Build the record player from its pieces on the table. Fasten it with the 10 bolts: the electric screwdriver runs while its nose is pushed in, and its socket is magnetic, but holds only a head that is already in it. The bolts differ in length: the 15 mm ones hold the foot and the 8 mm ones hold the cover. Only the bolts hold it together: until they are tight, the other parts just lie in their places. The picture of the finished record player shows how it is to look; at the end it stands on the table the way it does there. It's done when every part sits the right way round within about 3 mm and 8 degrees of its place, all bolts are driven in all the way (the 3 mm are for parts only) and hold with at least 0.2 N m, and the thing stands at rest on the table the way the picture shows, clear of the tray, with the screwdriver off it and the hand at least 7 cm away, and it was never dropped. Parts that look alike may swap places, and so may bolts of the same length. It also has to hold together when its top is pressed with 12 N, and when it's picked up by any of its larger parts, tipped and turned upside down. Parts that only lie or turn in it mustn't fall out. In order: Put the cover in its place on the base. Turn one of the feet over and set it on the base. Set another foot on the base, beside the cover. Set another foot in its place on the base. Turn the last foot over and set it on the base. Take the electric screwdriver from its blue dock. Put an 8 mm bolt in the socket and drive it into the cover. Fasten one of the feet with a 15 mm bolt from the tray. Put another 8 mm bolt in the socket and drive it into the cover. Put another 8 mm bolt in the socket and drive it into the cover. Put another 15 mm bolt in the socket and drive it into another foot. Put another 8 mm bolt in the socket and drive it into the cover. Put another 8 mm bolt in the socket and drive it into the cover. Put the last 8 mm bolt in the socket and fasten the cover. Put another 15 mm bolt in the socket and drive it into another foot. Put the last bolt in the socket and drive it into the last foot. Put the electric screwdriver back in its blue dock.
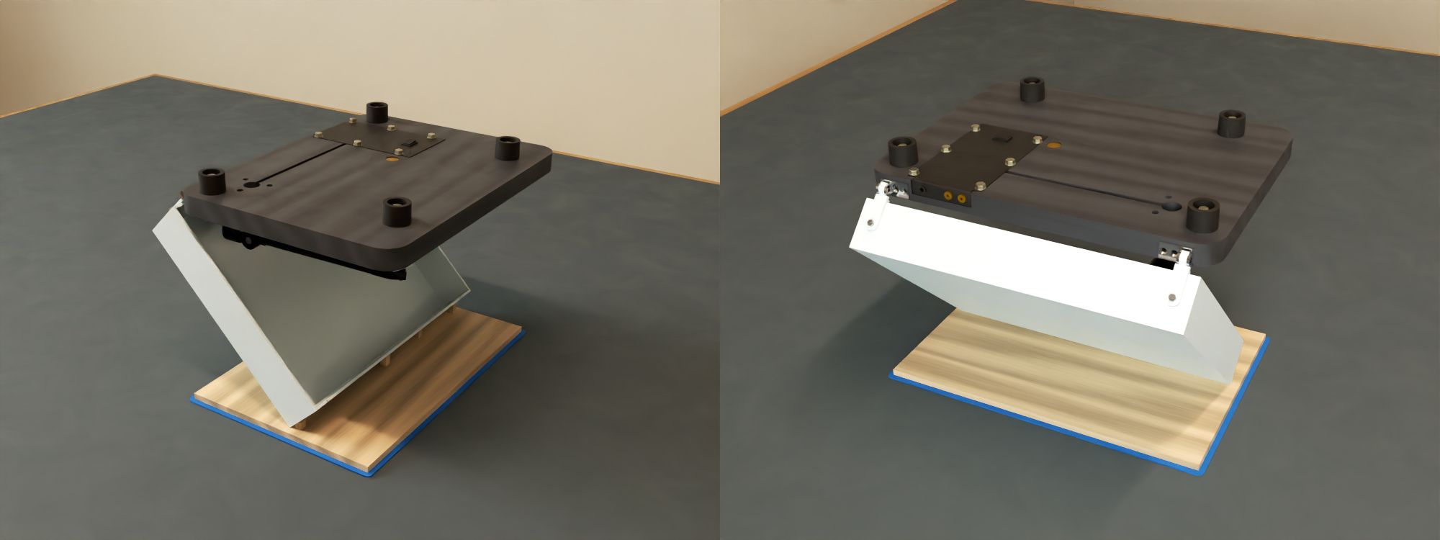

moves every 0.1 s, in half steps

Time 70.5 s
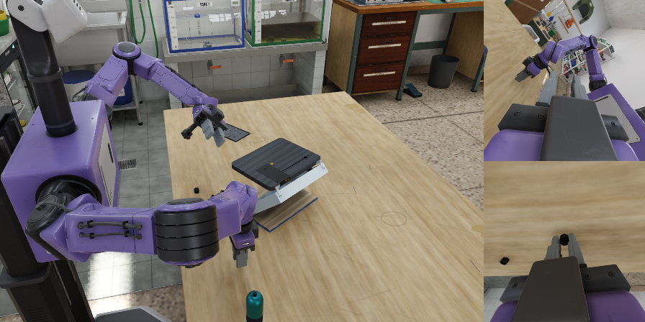C533 R497698428500600504531504405018e479603356 L482635477520500402430430486030e402606572

R482396551540536516500 L517500418
R477388562552544520500e462500429 L512500439
R476384567562546528500 L505500465
R476384567567546531500 L502500482
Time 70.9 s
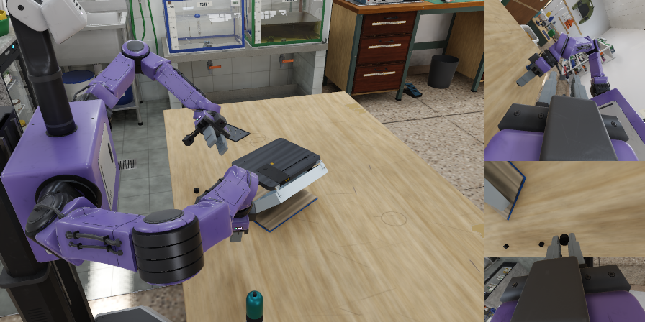C533 R494681437493595530508531405018e473601346 L484635468521500402430430485030e411603570

R476386565571542536500
R476388565571540541500
R477390562571536544500e467554440
R477392559573532547500
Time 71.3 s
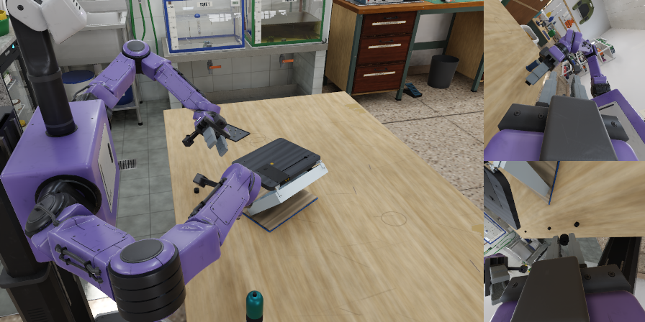C533 R490665447486575564480561423018e467606336 L484635467521500402430430485030e411603569

R478394556573528550500
R481392554574524551500
R483392550572520553500
R484394547572516553500
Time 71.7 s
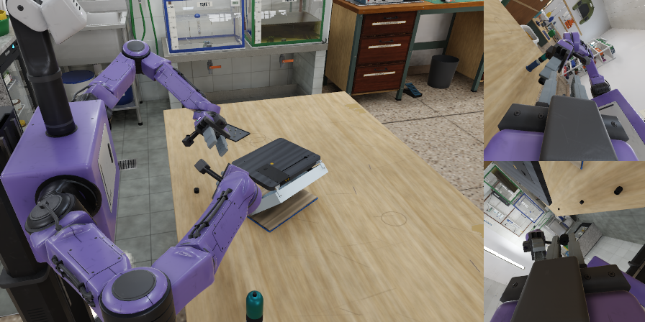C533 R486648455479542588454576453018e464615330 L484635467521500402430430485030e411603569

R487402541568512550500
R489416534562510545500
R492434524548508535500
R494454516534504525500
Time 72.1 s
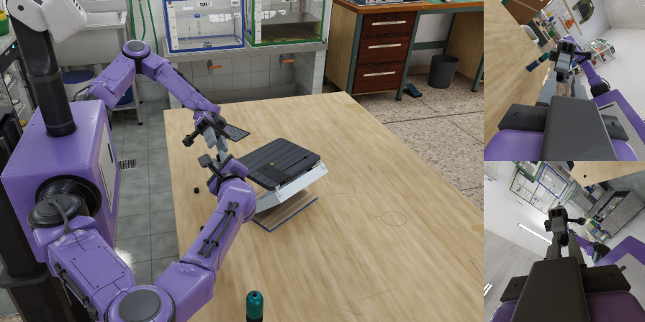C533 R485635460478509597436574479018e464624330 L484635467521500402430430485030e411603569

R497474509520502515500
hold
hold
hold
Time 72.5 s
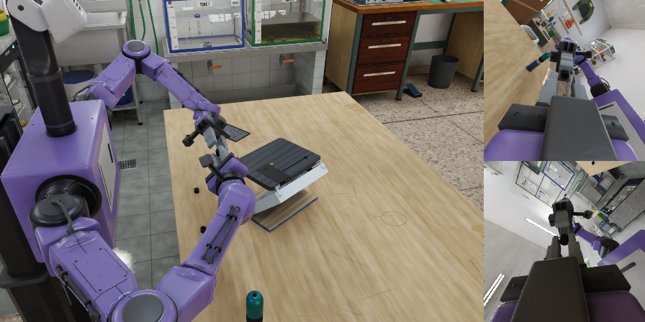C533 R484633461479502598432572484018e464627330 L484635467521500402430430485030e411603569

hold
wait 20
L499500498500500500494
L501498494
L500498490500500500497
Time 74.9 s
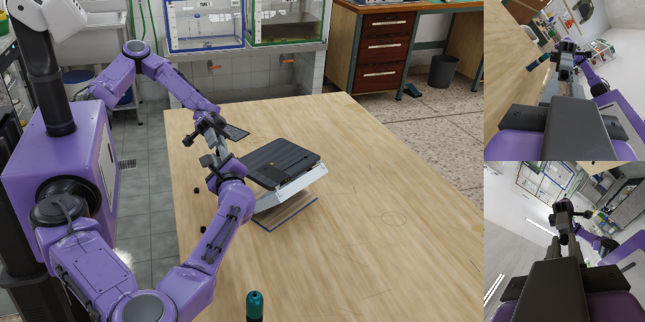C533 R484633461479501598432571484018e465627330 L484635467521500402430430485024e411603569

L503498486
L503498486
L503498486
L503498486
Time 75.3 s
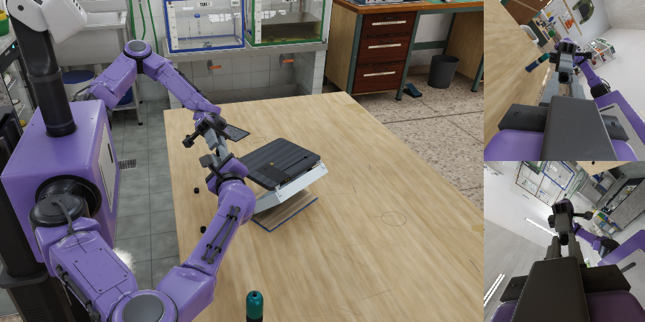C533 R484633461479501598432571484018e465627330 L484635465521500402430430485024e413603569

L501500487
L501500487
L500500490
L502500492
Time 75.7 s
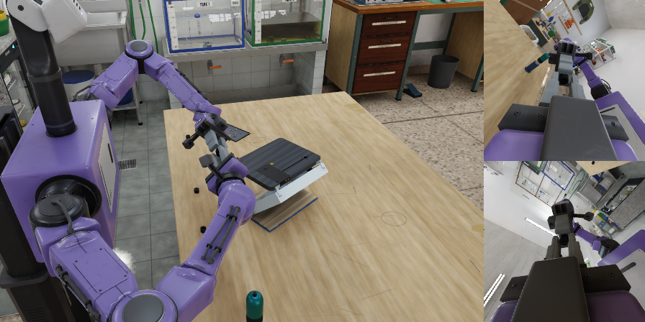C533 R484633461479501598432571484018e465627330 L484635463521500402430430485024e414603568

L501498494
L501500494
hold
L501500494
